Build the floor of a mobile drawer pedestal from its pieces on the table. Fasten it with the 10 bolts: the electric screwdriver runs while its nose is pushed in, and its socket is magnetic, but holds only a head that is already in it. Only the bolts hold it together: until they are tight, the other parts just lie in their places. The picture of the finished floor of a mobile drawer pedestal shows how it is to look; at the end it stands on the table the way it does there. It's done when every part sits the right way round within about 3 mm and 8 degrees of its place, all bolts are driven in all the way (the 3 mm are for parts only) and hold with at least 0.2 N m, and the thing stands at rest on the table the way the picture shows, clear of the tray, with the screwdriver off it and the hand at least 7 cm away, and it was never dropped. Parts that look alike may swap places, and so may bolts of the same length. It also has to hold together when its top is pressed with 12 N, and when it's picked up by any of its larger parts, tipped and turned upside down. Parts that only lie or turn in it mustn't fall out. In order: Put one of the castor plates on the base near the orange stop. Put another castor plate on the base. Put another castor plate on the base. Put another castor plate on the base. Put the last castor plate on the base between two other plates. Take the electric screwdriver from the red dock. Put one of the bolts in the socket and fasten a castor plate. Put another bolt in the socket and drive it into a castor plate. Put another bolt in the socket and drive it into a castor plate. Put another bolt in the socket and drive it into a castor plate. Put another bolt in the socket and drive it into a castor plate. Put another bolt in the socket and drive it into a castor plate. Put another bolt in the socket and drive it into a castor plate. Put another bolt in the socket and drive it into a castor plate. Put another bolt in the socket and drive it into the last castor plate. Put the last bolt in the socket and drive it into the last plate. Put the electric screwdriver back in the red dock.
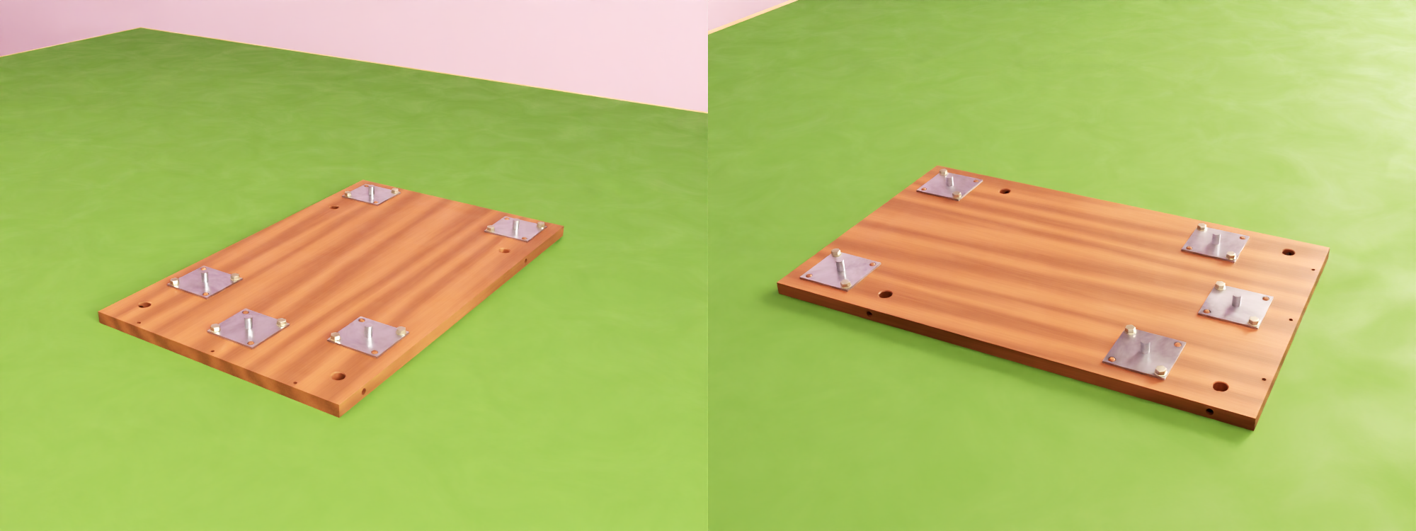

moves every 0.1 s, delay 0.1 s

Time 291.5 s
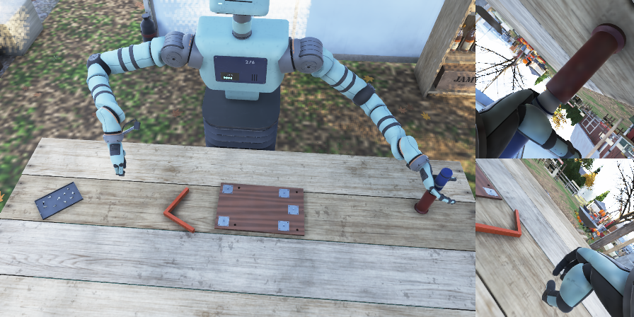C551 R400756446503600496507496400005t515527590i515552592m506537562e368712536 L674751417592506460540493591073t514506605i518424608m503416605e622741527

Lt512448483i500531449m501545456
Lt507468485i500507459m500522458
Lt502481486i500496479m500505479
Lt500489491i500496484m500501488
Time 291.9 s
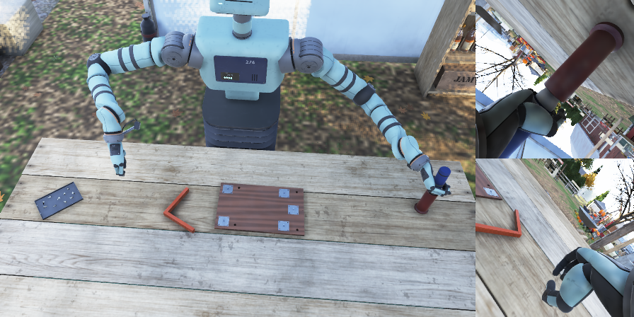C551 R400756446502600496507496400005t515527590i515552592m506537562e368712536 L675751417592505460540492591000t528455593i517468568m504467567e623740527

Lt500491492m500499487
Lt499493493i500495484m500499486
Lt501493495i500494483m500498485
L497498500t501493495i501493483m500498484
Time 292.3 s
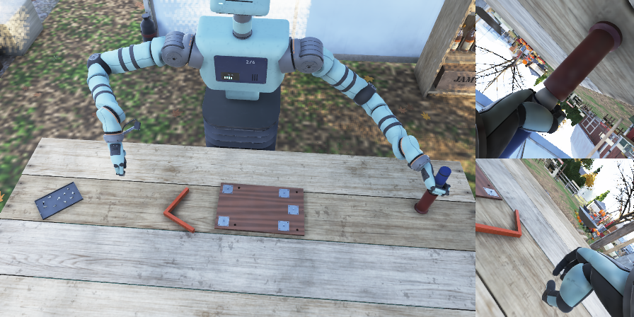C551 R400756446502600496507496400005t515527590i515552592m506537562e368712536 L675751417592505460540491591000t528450587i517468566m504468566e623740527

L497496500t501493495i501493482m500497483
L497494500t500493495m500496483
L498489499t500492495m500496482
L498482499i500493481m500495482
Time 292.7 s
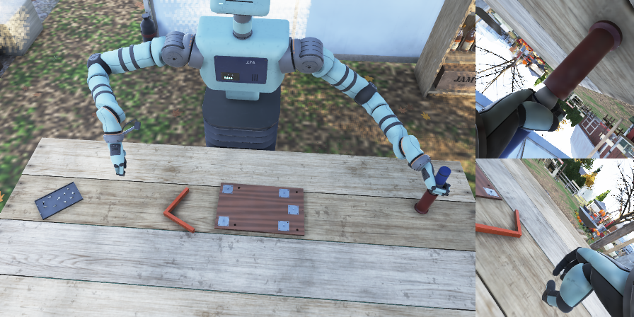C551 R400756446502600496507496400005t515527590i515552592m506537562e368712536 L675750417591506460540491591000t529448585i517468565m505468564e624739527

L498475499t499492495i500494483m500495482
L498468498t499491495i500494482m500495482
L498463499m500495481
L498462500i500495481
